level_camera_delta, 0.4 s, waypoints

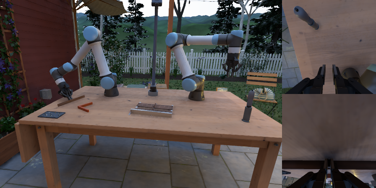R -630 442 1343, 52 82 -26, 44 1 90, 7. L 659 180 1158, 1 100 1, -97 0 24, 18. Camera 470, 0 28 96, 100 -1 0

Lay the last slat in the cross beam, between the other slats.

R506482497508500516493 L500500500
